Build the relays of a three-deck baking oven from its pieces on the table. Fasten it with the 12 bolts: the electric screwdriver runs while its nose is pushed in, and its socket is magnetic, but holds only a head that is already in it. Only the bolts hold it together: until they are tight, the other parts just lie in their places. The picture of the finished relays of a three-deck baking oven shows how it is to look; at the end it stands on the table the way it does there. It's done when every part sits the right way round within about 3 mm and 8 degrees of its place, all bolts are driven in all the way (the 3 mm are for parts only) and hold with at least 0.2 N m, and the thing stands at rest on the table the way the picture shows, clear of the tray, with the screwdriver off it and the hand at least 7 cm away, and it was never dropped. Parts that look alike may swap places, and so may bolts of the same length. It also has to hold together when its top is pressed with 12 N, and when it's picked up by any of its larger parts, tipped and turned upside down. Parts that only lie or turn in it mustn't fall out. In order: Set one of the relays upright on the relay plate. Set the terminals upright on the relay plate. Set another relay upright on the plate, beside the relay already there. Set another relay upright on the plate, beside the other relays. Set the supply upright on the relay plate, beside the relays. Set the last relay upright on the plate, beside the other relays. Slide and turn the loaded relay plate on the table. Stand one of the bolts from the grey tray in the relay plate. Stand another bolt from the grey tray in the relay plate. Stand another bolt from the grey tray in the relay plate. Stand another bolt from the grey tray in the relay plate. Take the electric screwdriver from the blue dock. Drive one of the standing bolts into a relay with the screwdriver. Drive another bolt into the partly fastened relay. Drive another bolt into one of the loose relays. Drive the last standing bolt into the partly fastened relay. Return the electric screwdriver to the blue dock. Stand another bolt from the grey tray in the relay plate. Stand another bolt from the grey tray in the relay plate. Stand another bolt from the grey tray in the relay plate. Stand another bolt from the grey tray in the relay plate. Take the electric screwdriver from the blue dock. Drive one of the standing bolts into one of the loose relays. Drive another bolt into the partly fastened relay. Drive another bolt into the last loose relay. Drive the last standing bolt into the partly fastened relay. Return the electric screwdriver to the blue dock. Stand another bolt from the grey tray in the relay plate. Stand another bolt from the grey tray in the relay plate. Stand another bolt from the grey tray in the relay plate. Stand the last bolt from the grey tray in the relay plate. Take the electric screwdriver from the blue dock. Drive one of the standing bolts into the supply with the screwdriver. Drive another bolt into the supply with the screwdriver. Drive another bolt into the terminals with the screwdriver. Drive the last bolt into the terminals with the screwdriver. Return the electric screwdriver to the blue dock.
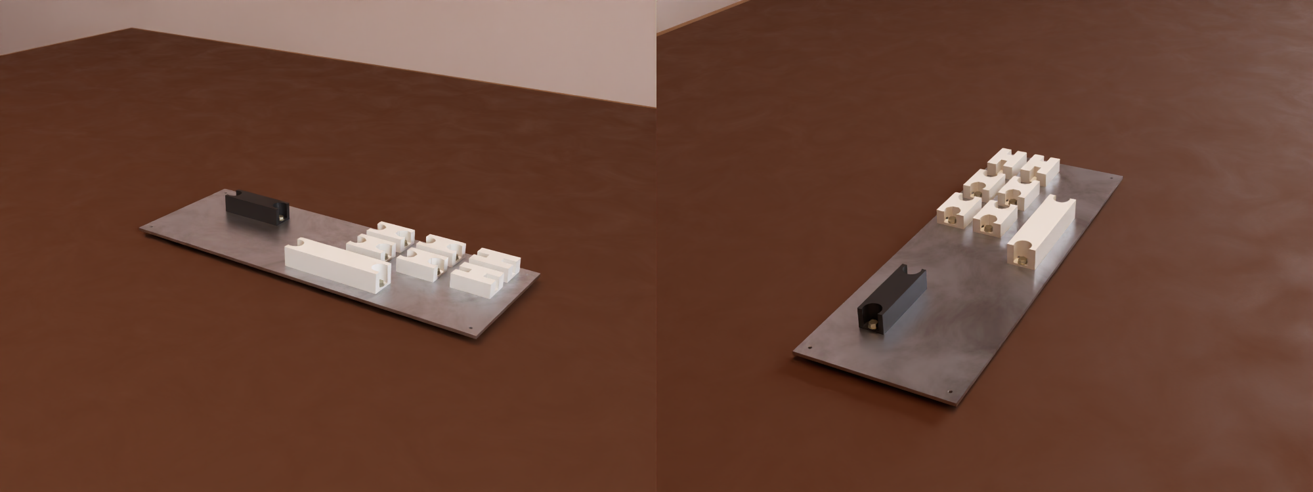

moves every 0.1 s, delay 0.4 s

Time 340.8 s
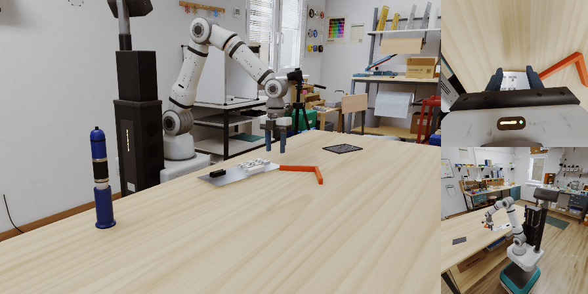C515 R552591560503600493578493437050e483480603

R550498523492483500496
R550498524492483501500
R549500525492483501496
R548500524492483501500
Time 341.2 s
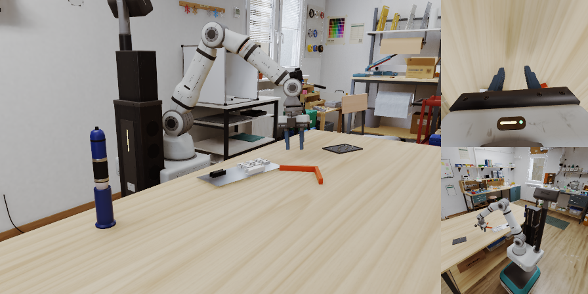C515 R572591570506598482591488460042e494484607

R548500524491484502496
R548500524491484503500
R548500525491484503496
R547499524491484503500
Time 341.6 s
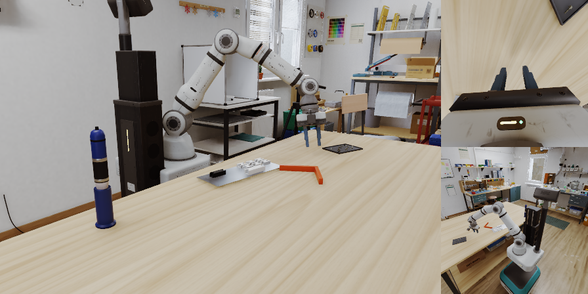C515 R593590580509596473598486485034e507490611

R546500523491484503500
R541503520491486503500
R533506517493489503500
R523508512495492502500
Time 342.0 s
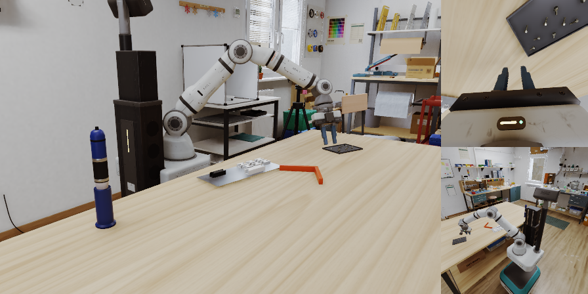C515 R613590590513592463599490510026e520500617

R514510507497495501500
R506510503
R501508501499499500500
R499505500
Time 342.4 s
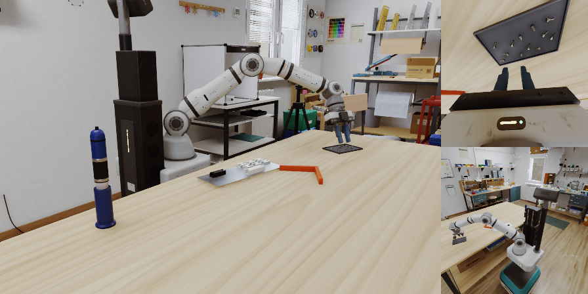C515 R630591599516588455595498530026e532513624

hold
hold
hold
hold
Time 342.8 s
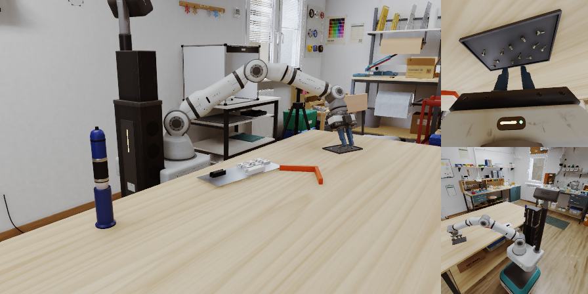C515 R634596601517587453594500534026e535518625

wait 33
R500500500500500500488
R500501500500498500500
R500502500500497500487
R499503499500496500500
R499504499500496500500
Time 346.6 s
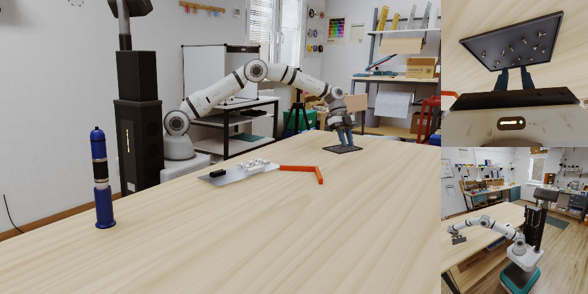C515 R634596601517587453594500535026e535518625

R500505499
R500505500
R500505500
R500503501
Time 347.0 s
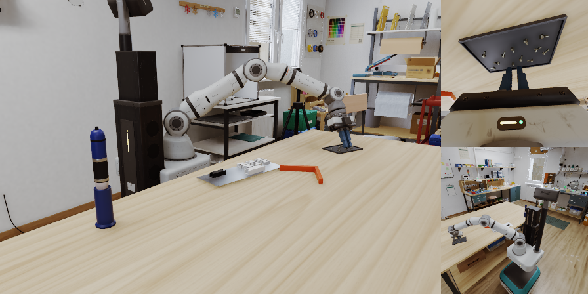C515 R634597600519587454592500539010e534517625

hold
hold
R499500500500500500490
hold
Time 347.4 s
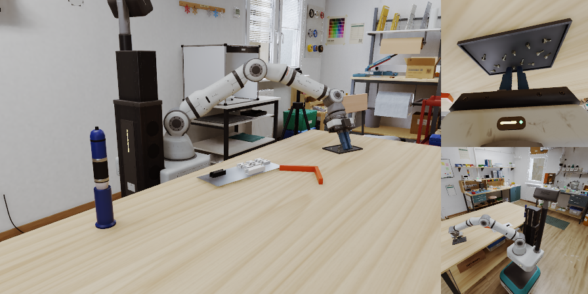C515 R633599600520587454592500540010e534517625

hold
hold
hold
hold
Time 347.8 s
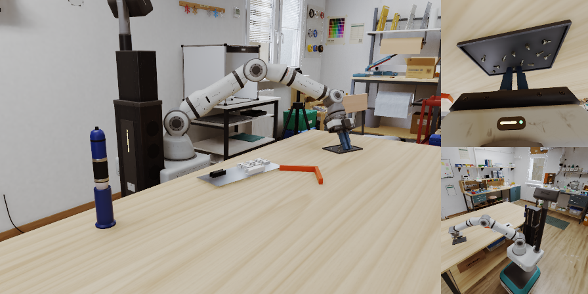C515 R634599601520587454592500540007e534517625

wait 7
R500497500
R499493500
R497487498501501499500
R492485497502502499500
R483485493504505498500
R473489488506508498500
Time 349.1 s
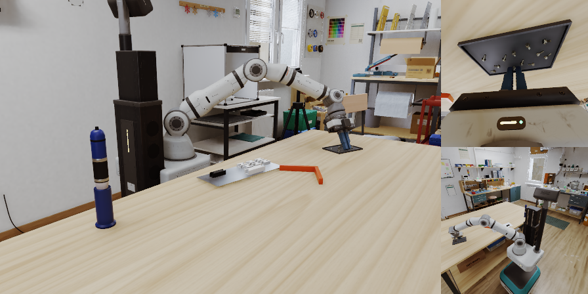C515 R633599601520587454592501540006e534517625

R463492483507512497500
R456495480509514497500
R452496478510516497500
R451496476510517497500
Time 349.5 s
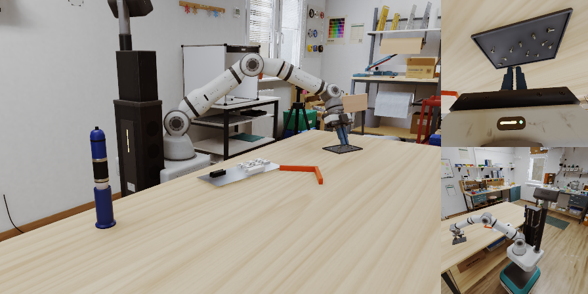C515 R628593599519588456593497535006e530512624

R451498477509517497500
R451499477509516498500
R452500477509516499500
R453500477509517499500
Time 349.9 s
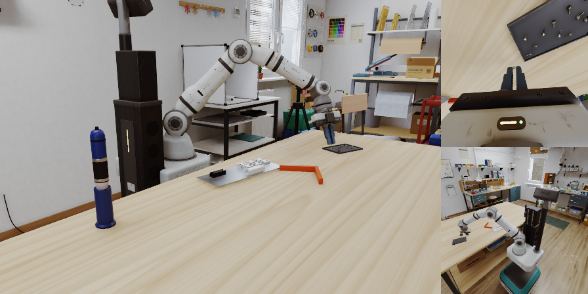C515 R610591590516592464598489514006e518499618

R453500477508517499500
R452499476508517499500
R451499476508517500500
R451498477508518500500
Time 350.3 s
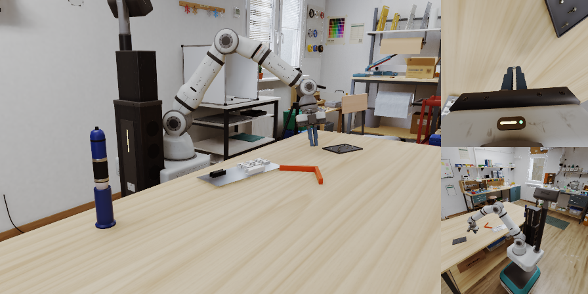C515 R590591581512596474598485489006e505489612

R452498478507518501500
R453498479507517501500
R453498479507517502500
R451498478507517502500
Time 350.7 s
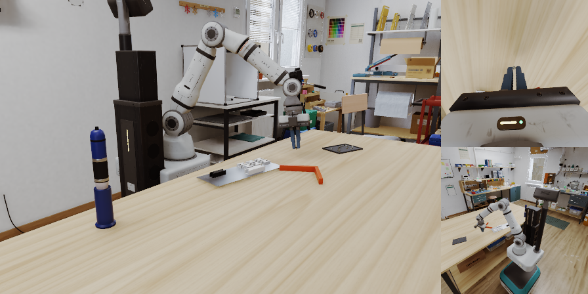C515 R569591571508598483592486463006e493482608

R454499479507517502500
R459500480506515502500
R468503485504512502500
R476505490503508502500
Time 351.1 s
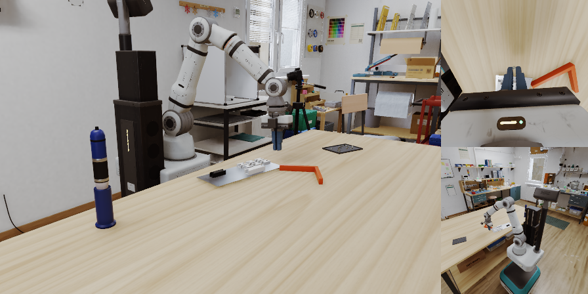C515 R549590562504600492579492440006e482479605

R487507495
R495506497501502501500
R499504499
hold
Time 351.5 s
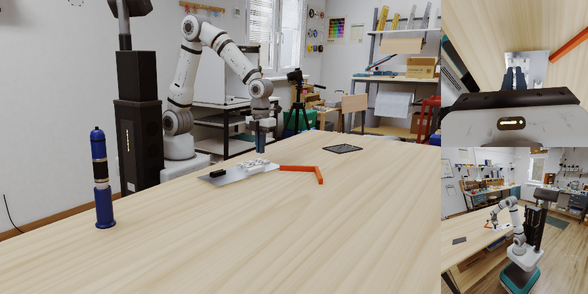C515 R533590555501600499566499425006e474477603

hold
hold
hold
hold
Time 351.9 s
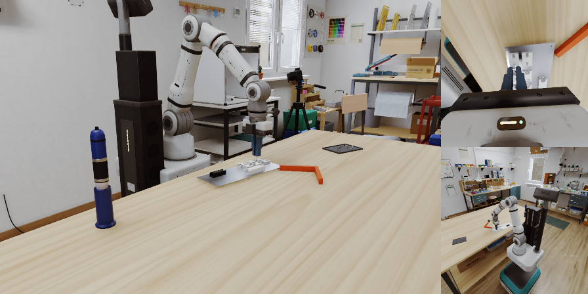C515 R531593554500600501564501423006e474477602

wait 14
R501500500500499500500
R501501500500497500500
R501503500500496500500
R500504499500495500500
R500505499500495500500
R500506500
R500507500
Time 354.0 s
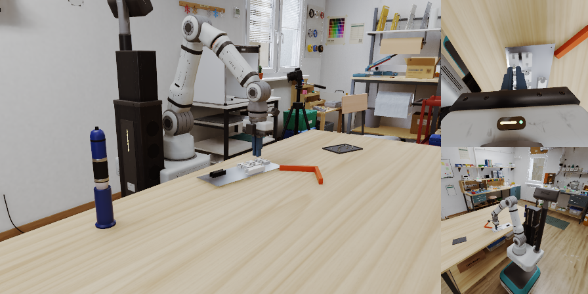C515 R531593554500600501566500425006e475477602

R500505500
R500503500
hold
R500500501500500500514
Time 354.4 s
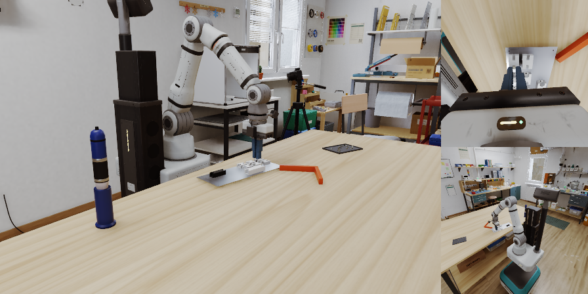C515 R531595554500600501570501428006e476478601

R500500501500500500505
hold
hold
hold
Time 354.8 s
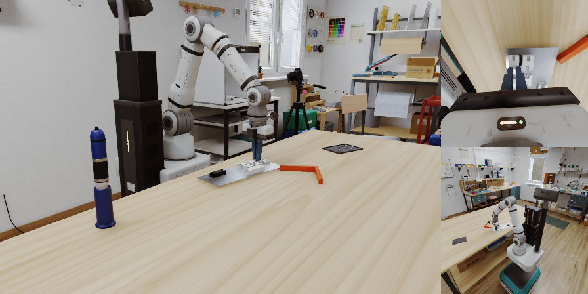C515 R531596554500600501570500428006e477478600

hold
hold
hold
hold
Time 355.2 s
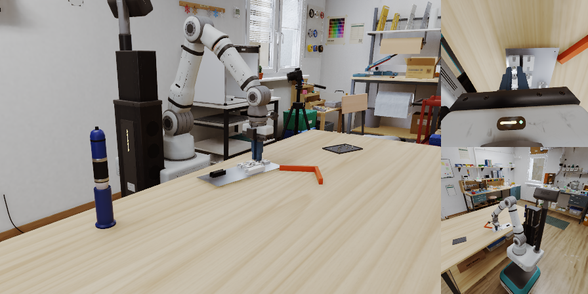C515 R531596554500600501570500428011e477478600

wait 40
R500498499
R500496499
R501493500
R505490504501498500500
R511488508502497500500
R521489514503495500500
R531491520505493499500
R539497526507491499500
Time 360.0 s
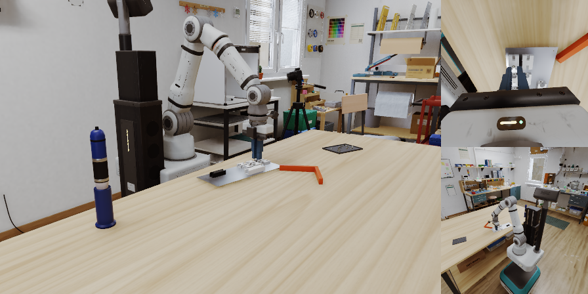C515 R531595554500600501570500428011e476478600

R543502529508490498500
R546503530508489498500
R547502530508489497500
R547501530508489497500
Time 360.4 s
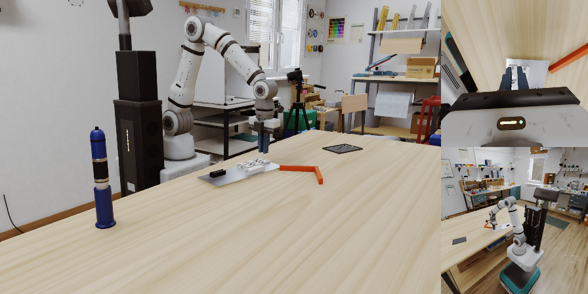C515 R540590559500600505574503433011e478478602

R547501530508490497500
R547500530508490496500
R546500530509490496500
R546500529509490496500
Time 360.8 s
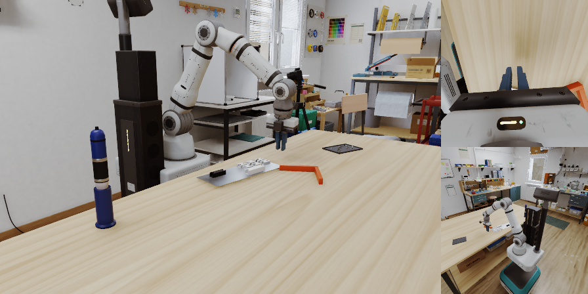C515 R558591571501599516584508446011e489483600

R547501528508490496500
R547501528508490495500
R547501528508490494500
R548501527508490494500
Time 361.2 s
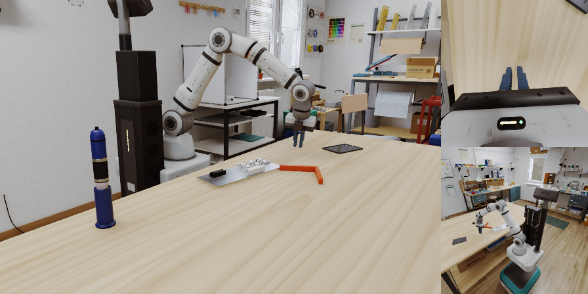C515 R578591584502596527591509460011e502489600

R546501526508490494500
R541504524507492495500
R533507519506494496500
R523510514504495496500
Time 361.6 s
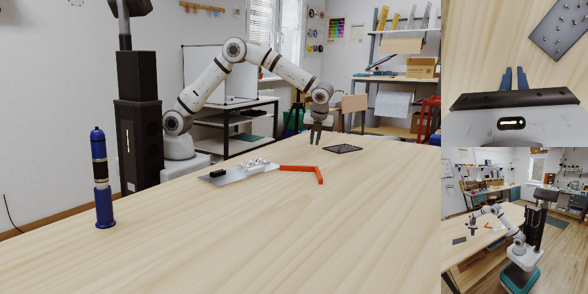C515 R598591595503592538597507475011e515499600

R515511509503497497500
R507509503
R502507500
R499503499
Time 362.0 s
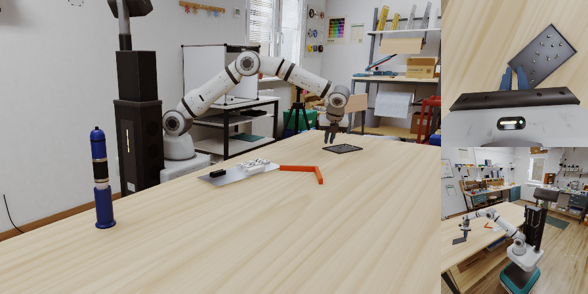C515 R615593605504588548599502488011e528512601

hold
hold
hold
hold
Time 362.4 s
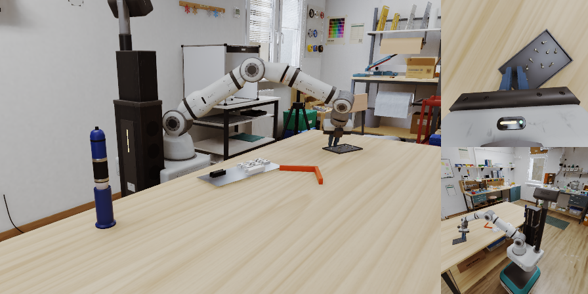C515 R619597607504587550600500491011e531516601

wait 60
R500500500500502500500
R500501500500507500500
R499502500500510500500
R499504499500508500500
R499505499500505500500
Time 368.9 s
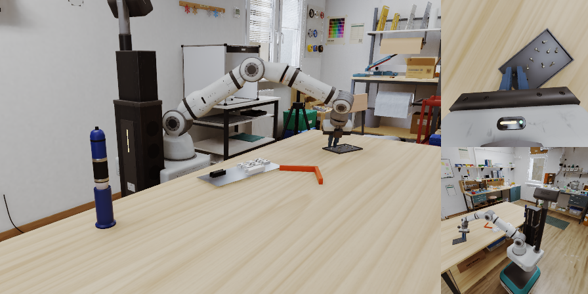C515 R618597607505587550600500491011e531516601

R500505500
R500502500500501500500
hold
R500501500
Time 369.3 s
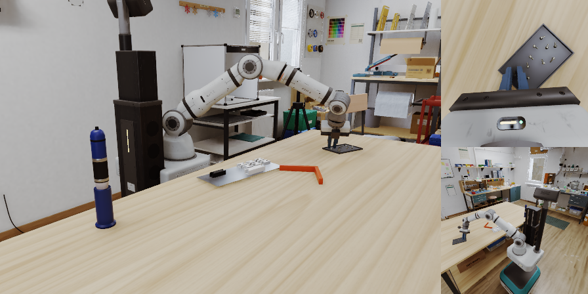C515 R618599607510587549598500479011e529513601

R500501500500500500489
hold
hold
hold
hold
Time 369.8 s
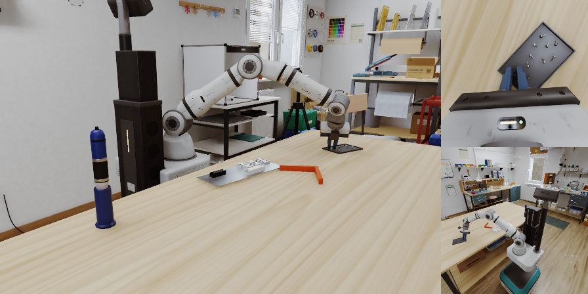C515 R618600607511586549598500478011e529513601

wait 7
R500500500
R499498500
R498494500
R497488498
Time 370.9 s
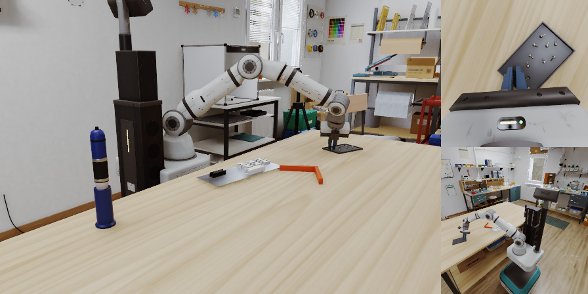C515 R618600607511586549598500478006e529513601

R494485495499501501500
R486486490497503502500
R478489486496505504500
R468493481495507505500
R462497477494508506500
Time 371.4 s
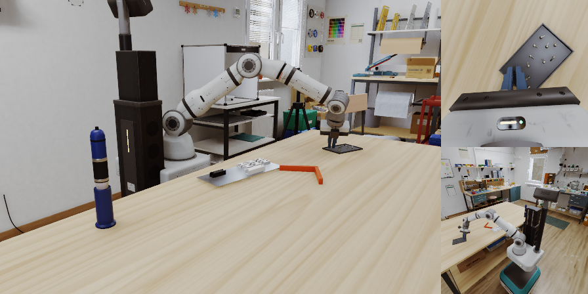C515 R618597607511587549598500478006e528512601

R457497475493508506500
R456497474493508506500
R455498475493509506500
R454498475492509505500
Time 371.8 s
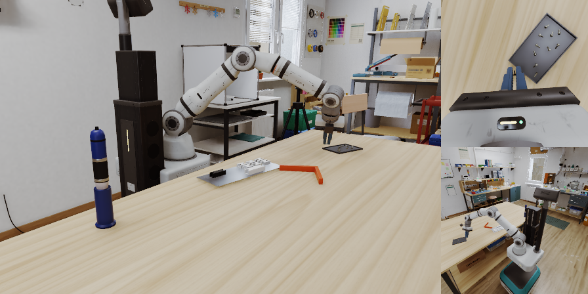C515 R609593601510589544596503471006e521504601

R453498474492509505500
R453497474492509505500
R455498473493510505500
R457499473492510505500
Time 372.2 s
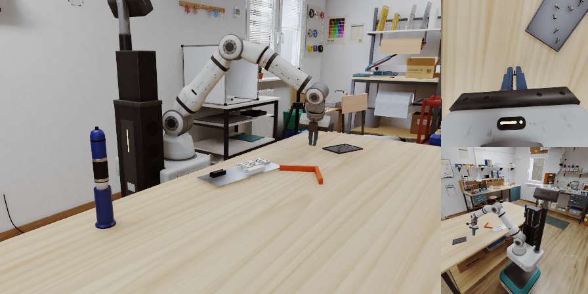C515 R591592591508594534591508459006e509494600

R458499472492510504500
R458499472492510504500
R457499472492510504500
R457499473492509503500
